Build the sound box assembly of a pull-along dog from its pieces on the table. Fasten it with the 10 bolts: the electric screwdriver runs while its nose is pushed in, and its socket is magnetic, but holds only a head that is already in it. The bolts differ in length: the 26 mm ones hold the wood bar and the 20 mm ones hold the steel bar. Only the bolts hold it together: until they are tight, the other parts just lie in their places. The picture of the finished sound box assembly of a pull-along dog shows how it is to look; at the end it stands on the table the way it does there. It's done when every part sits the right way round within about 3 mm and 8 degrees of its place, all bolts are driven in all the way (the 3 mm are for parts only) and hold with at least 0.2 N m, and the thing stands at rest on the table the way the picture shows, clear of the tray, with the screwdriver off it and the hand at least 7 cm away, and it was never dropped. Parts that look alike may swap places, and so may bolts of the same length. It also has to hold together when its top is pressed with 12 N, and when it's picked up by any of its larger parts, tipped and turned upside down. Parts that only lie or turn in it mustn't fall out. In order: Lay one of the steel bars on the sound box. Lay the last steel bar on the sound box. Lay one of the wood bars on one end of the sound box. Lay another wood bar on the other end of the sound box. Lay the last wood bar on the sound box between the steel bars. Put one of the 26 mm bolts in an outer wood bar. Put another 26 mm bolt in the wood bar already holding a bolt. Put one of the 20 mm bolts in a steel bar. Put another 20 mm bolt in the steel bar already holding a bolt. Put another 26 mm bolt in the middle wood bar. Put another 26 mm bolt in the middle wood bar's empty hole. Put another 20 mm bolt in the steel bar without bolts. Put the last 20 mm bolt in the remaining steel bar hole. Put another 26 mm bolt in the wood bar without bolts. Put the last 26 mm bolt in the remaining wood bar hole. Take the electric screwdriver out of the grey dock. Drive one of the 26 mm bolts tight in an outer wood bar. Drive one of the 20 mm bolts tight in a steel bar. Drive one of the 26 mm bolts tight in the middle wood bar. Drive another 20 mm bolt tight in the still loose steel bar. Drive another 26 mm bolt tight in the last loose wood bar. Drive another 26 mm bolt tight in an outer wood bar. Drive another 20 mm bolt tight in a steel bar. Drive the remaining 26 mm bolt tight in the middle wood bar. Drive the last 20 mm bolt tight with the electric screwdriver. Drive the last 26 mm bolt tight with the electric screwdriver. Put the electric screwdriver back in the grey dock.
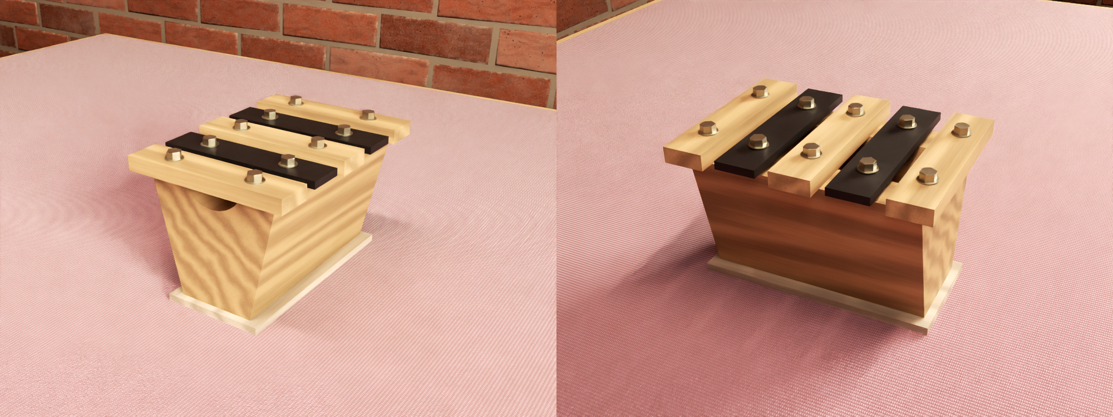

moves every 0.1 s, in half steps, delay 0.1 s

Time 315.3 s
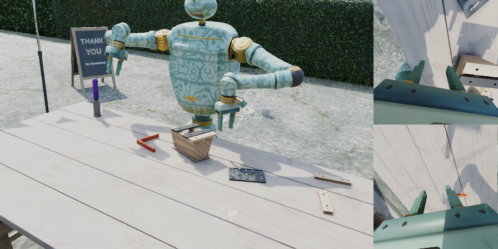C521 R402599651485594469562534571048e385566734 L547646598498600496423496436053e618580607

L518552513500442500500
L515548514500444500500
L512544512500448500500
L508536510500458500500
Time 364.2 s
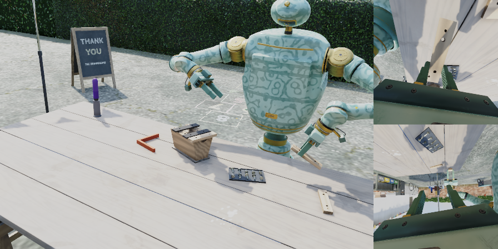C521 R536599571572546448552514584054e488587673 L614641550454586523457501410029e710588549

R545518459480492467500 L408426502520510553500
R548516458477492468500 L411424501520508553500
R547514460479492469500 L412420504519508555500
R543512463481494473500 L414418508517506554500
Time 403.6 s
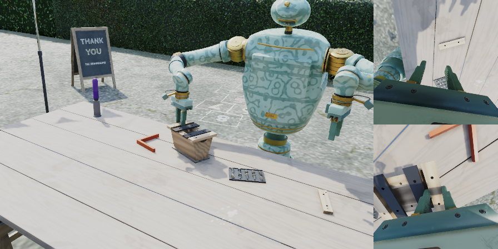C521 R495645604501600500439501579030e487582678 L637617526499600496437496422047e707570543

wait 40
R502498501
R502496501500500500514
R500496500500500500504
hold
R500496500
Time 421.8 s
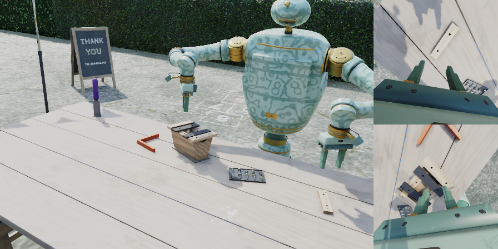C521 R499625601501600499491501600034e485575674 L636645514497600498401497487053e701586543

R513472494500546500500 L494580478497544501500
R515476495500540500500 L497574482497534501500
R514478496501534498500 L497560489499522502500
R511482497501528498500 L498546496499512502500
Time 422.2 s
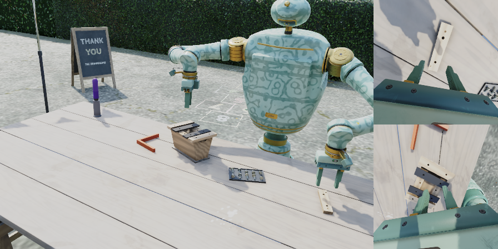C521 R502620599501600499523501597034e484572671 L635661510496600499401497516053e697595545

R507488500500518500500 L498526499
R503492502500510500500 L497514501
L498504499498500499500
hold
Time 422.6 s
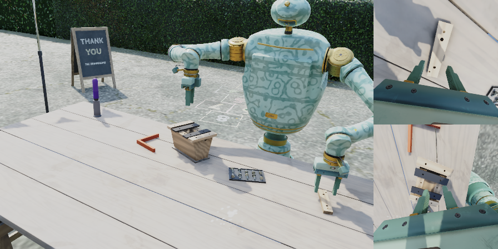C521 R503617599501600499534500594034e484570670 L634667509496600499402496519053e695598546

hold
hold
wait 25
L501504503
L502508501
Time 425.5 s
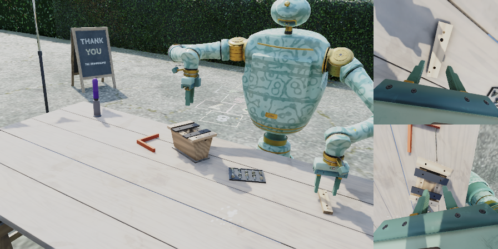C521 R503617599502600499534500594034e484570670 L634667509496600498402497519053e695598546

L502514501
L502520501
L501522503
L499516502
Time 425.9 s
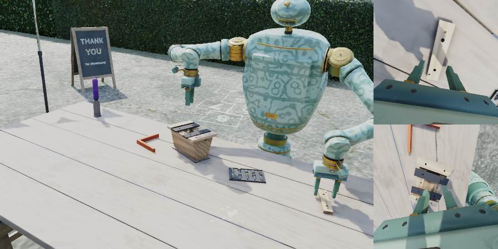C521 R503618599502600499534500594034e484570670 L635671509496600498402497519053e694600547

L499508502
hold
hold
L500500500500502500487
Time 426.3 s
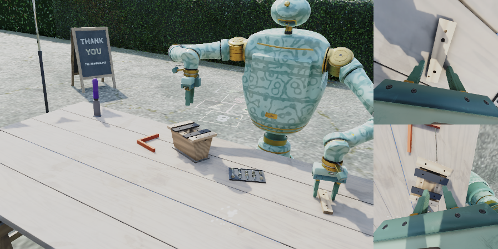C521 R503617599502600499534500594034e484570670 L635672510496600498402497519053e694601547

hold
hold
hold
L502498501500500500468
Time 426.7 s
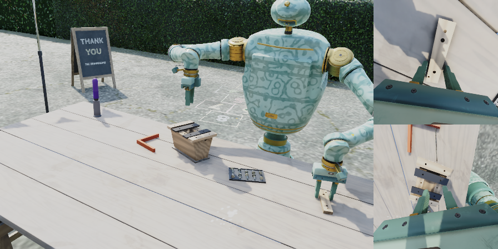C521 R503618599502600499534500594034e484570670 L635672510496600498402497520040e693601547

hold
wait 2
L500500500500498500490
L500500500500500500490
L500498500500500500490
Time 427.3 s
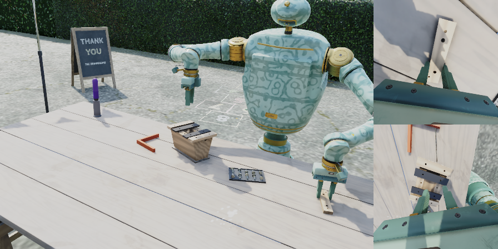C521 R503617599502600499534500594034e484570670 L635672510496600498402497519029e693601547

hold
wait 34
R500498500 L500496500
R500492500 L500492500
R503486499 L496482502501498503500
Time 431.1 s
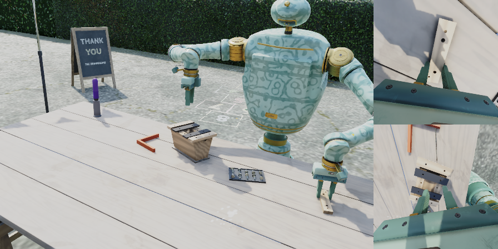C521 R503617599502600499534500594034e484570670 L635672509496600499402497519029e693601547

R510480494499500495500 L491468507503496506500
R520478486494500487500 L482452515509490512500
R530478473487502479500 L467440525515484518500
R541482466481500468500 L450430533522478527500
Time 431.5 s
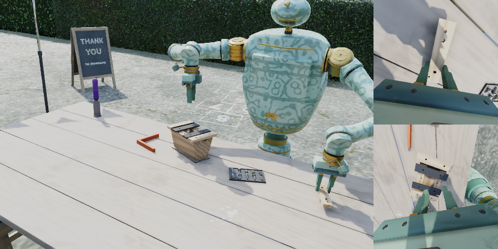C521 R505613597508600496534501594034e484569669 L632664512490599502401490514029e695598546

R551488460477500461500 L434426542528472535500
R559492456473500454506 L425426549535468539500
R564494450471500451500 L422426554540466539500
R565494448471500451509 L422424554542466539500
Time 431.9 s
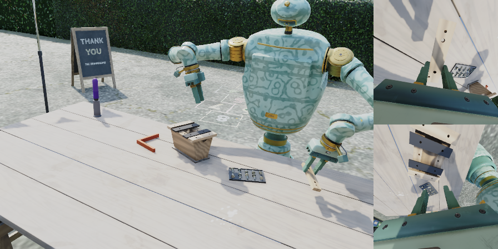C521 R519611586540589478536507593040e484575670 L615647522460590519408463485029e697595545

R564494447469500450500 L422424554545468538500
R562494446469502450506 L422422554548472537500
R560496445470502448500 L422420554550474537500
R562494446470500448500 L422420554552476533500
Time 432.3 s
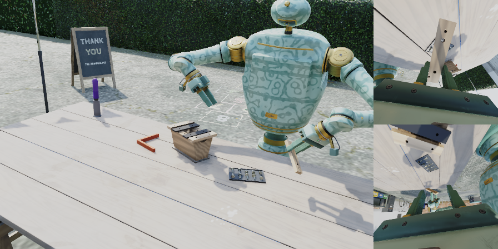C521 R531609576565567463539512591054e486582669 L601633532437570533424452456029e697597546

R563492449469500450500 L421420556553478531500
R563492451469502450500 L424420555555482532500e477530507
R561492455471502451500 L427416550557484533500
R559492456473502454500 L430420545554488530500
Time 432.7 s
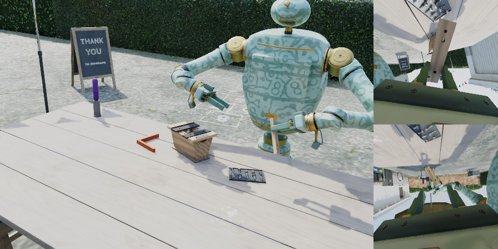C521 R544607565583531453544515588054e491596666 L584616543419539543443460428029e694602547

R554492455478502462500 L433426544552490526500
R547492460482500471500 L439438541543494521500
R540494472488500481500 L449456532532496516500
R529496482494502490500e519518483 L462472522521498512500
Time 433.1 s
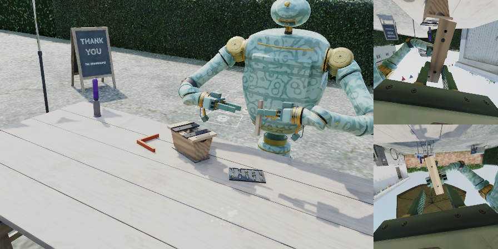C521 R556605556587501451548517586054e503612657 L569600553412507546453480414029e683611550

R519496491 L476486514512498507500
R514498496498500499500 L488492509
hold
hold
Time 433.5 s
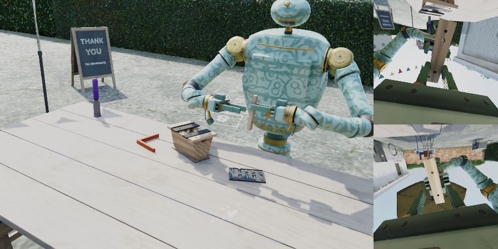C521 R559604554587498451549517586054e504613656 L566598554411501546455483412029e680613552

R500500500
hold
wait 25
R504498498
R509498496
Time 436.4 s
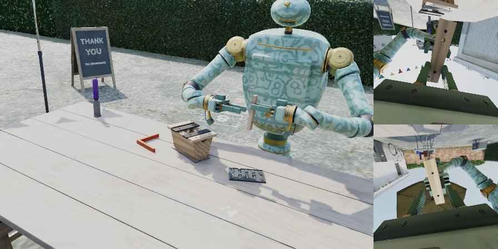C521 R559604554587498450549517585054e505614655 L566598554411502546455483413029e680613551

R517500491
R523502488
R526502487
R526500487
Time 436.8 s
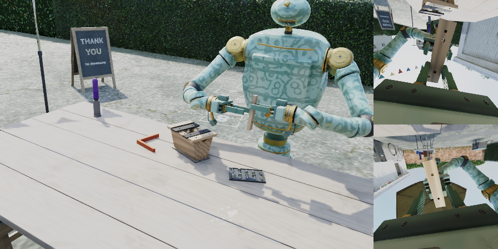C521 R562605552587498451549517586054e506614654 L566598554411502546455483413029e680613551

R519500491
R511500493
hold
hold
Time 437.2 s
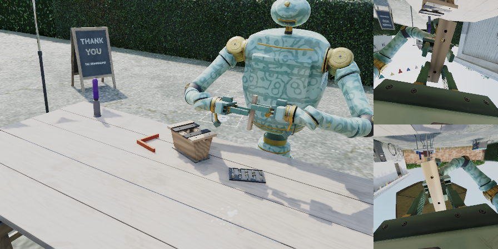C521 R566605550587498451549517586054e507615651 L566598554411502546455483413029e680613551

hold
hold
hold
R502498501
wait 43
R502498501
R503498499
hold
hold
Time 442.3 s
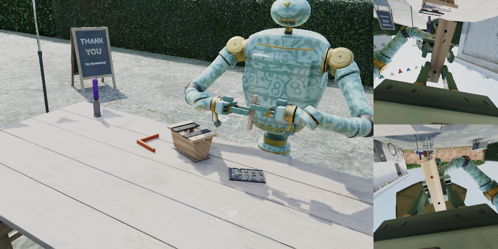C521 R566605550587498450549517585054e508615650 L566598554411502546455483413029e680613551

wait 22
R499500502
hold
hold
hold
hold
hold
hold
hold
hold
hold
hold
hold
hold
hold
hold
hold
hold
hold
hold
hold
hold
R501498503500500500460
R501498503500500500460
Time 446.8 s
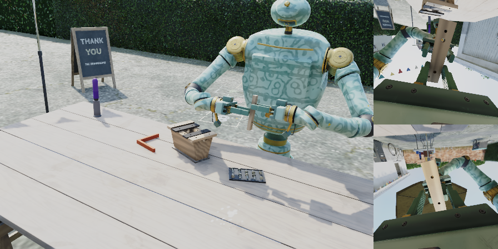C521 R566605550587498450549517586049e507615651 L566598554411502546455483413029e680613551

R499500502500500500460
R500500500500498500470
hold
hold
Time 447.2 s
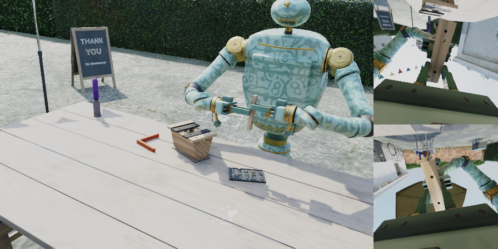C521 R566605550587498451548517586030e508615650 L566598554411502546455483412029e680613551

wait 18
L500498500500502500518
hold
hold
L501500503
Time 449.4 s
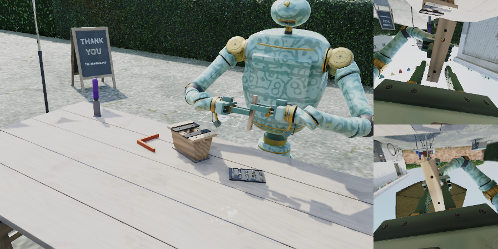C521 R566605550587498451549517586030e508615650 L566598554411502546454483413047e680613551

hold
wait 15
R499498502 L502500501
R495500504 L505500499
R489500510499500502500 L510500494
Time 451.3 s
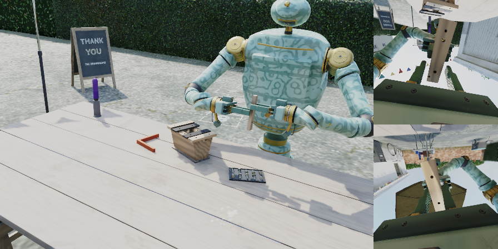C521 R566605550587498451548517586030e507615651 L566598554411502546454483413047e680613551

R479502516500500504500 L518500490
R469504521500500512500 L527502486498500496500
R458510529499498522500e464466525 L538506483494500490500
R449516532499496534500 L546508481490500485500
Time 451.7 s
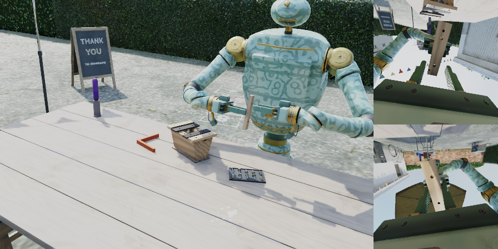C521 R560606553587504451548520586030e503611655 L570599552411504546454483413047e685611551

R444524537499494546500 L553510478487500479500e551452481
R445532538498492555500 L556514475484500472500
R444536537499488562500 L564518475480500463500
R445534538500486560500 L565522476478500459500
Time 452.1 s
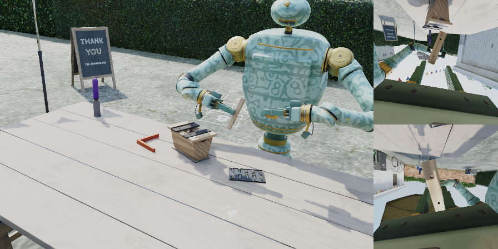C521 R549612561583533455534536587030e494601660 L582602547414524544451483414047e696599547

R443534538501484561500 L568522475476500458500
R443536538502480559500 L568522475474500457500
R441534537505476559500 L571522474475500455500
R443534538508474558500 L572520475475500455500
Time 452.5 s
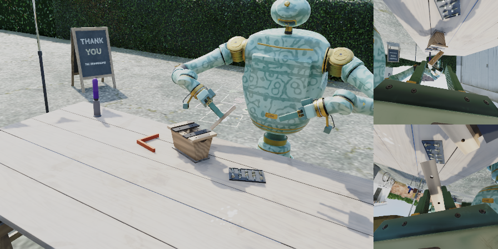C521 R538619568569562463508544590030e490593662 L594606542424552538447483417047e702589545

R442530540508472558500 L572520475475500455500
R440528543511472557500 L572520475475502455500
R439528545513470554500 L569520473475502455500
R437530544516468551500 L569518473475500455500
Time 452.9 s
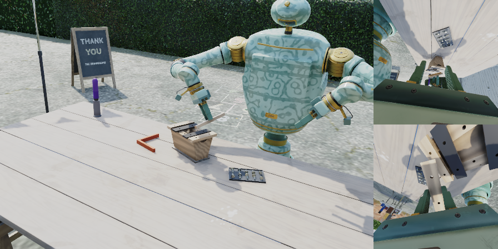C521 R524627578539590480470533590030e487586661 L612611536448582524442487420047e707578544

R439530541517468547500 L572518475475500455500
R445530538517472542500 L575516475475500455500
R459532530516478532500 L568512475478502459500
R475536523512484523500 L561506475480502463500
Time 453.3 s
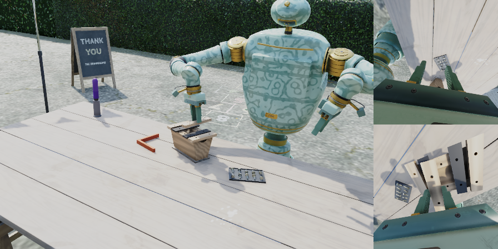C521 R511634587510599497444508583030e487584660 L627615530477597508439492421047e708573543

R487534514506490513500 L551506481483500469500
R494530506 L538504487486500476500
R499520502 L524502491491500483500
R499512497499500502500 L513502494496502491500
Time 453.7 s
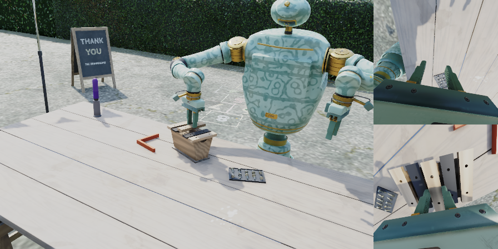C521 R509641589502600501439500579030e488586660 L637616526496600497438495422047e707570543

L506502497
hold
hold
hold
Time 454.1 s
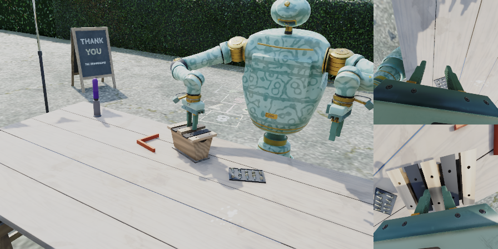C521 R508642589501600501439500579030e488587660 L638617525499600496437496422047e707570543

hold
hold
hold
hold
hold
hold
hold
hold
hold
L502498501
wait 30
R502502501
R502506501
R501508503
R499506502
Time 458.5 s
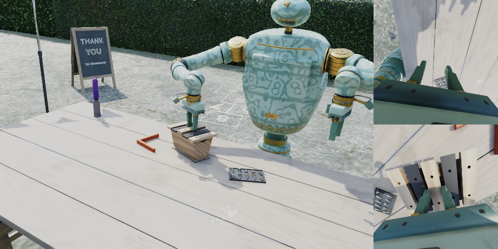C521 R509643589501600501439500579030e488587660 L638617525499600496437496422047e708570543

R500504500
hold
R500502500
R500502500
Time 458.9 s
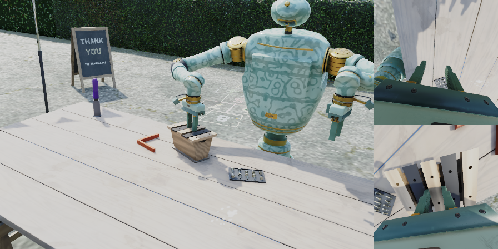C521 R509644589502600501439500579030e488588660 L638617525499600496437496422047e708570543

hold
hold
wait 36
R502500501500500500515
R502500501500500500504
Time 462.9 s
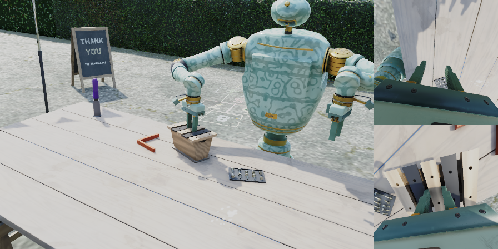C521 R508645589501600501439500579030e488588660 L638617525499600496437496422047e708570543

hold
R499496502
R499492502
R499490502
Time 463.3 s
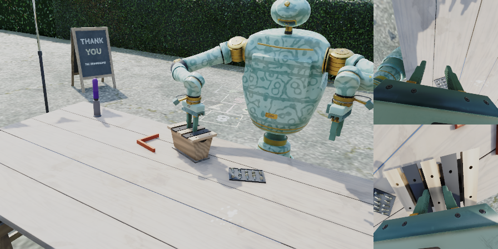C521 R509644589501600501439500579034e488587660 L638617525499600496437496422047e708570543

R500490500
hold
R502498501
hold
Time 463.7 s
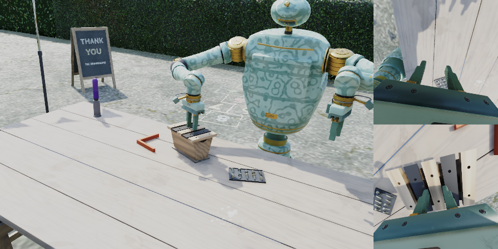C521 R509643589501600501439500579034e488587660 L638617525499600496437496422047e708570543

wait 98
R500498500 L500496500
R500494500 L498492499
R500490500 L496486500498500499500
R500486500 L492482502497502498500
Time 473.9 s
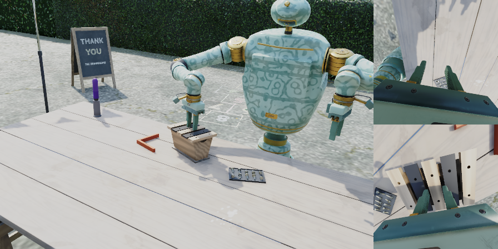C521 R509642589501600501439500579034e488587660 L638616525499600496437496422047e707570543

R500480500500502500500 L481486505494506499500
R499474502500506500500 L467496509491510499500
R498472503502510501500 L453512512487516499500
R500470504502514501500 L439528513482522499500
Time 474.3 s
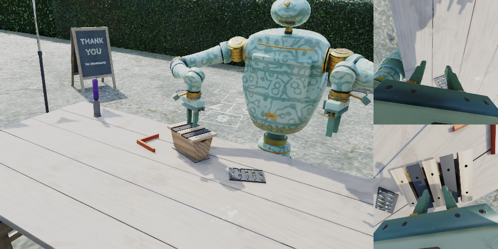C521 R508639589501600501440500580034e487584660 L634614526500600492434494425047e704569541

R498468508500518500500 L429544514480524498500
R497470512500524500500 L423552517479526497487
R496474514500528500500 L422556522477528496500
R496476511500532500500 L424558523478528494487
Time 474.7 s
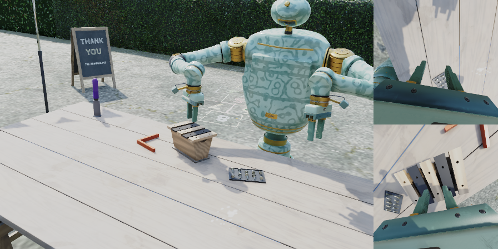C521 R508632590501600501454499589034e486579661 L618624529499597477421485441034e687578535

R496476511500536500500 L421558523478528494500
R496478514500536500500 L418556521476526493494
R497478517500536500500 L416554520476526490500
R497480517500538500500 L420550518476526490500
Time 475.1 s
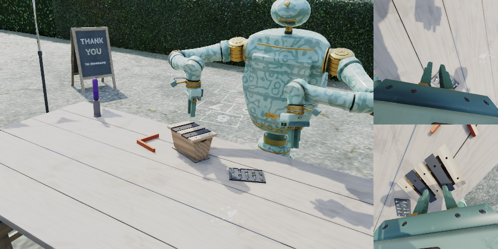C521 R506628592501600501475500597034e485576663 L603635533499593463411482458018e673585535

R495480516501538498500 L422552515477526489500
R495478516501536498500 L425554514477526489500
R495478516500536500500 L425556517478526487500
R494480515500534500500 L427558522478524487500
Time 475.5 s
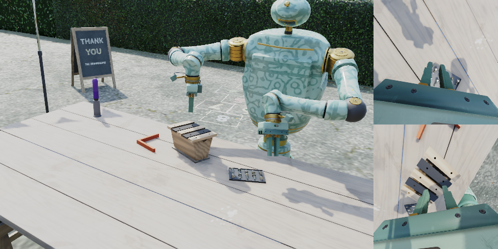C521 R505623596502600500502500600034e484573666 L587646536499586449404485478018e654594539

R495482513500530500500 L432558521479522488500
R496486511500526500500 L441558514483520490500
R499488509500522500500 L454552510486516492500
R500490507500516500500 L467540509490510494500
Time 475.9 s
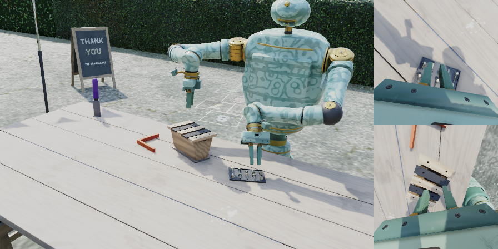C521 R503620598501600500525500597034e484570669 L572658539498578437400493495018e638601548

R500492504500512500500 L480530507493506496500
R499496502500508500500 L491520504
L498512499
hold
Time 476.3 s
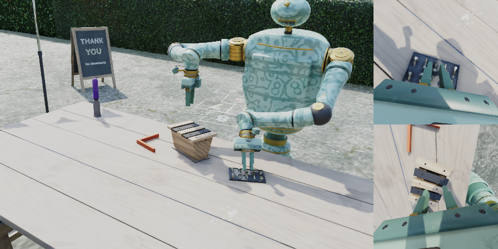C521 R503618599501600499535500594034e484568670 L567665540497574433400497500018e632603553

hold
hold
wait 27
L499500502
L499504502
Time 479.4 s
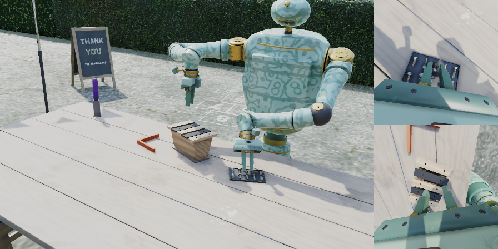C521 R503618599501600499535500594034e484569670 L567666540497574433400496501018e632603553

L498506499
L498508499
L500508500
L500510500
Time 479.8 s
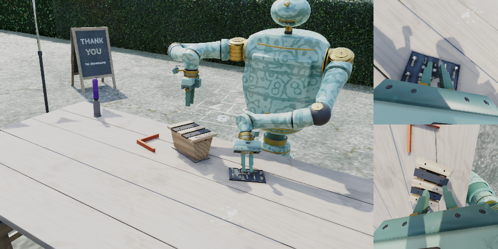C521 R503618599501600499535500594034e484569670 L567667540497574433400496501018e631604553

L500510500
L499510502
L502508501
L502506501
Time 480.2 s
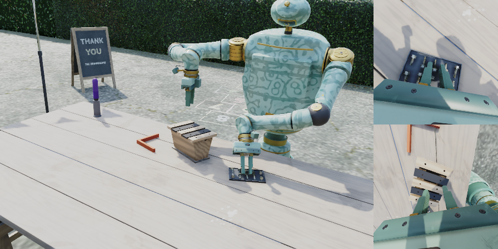C521 R503618599501600499535500594034e484569670 L567669540497574433400496501018e631605554

hold
L501500503
L501500503500500500482
hold
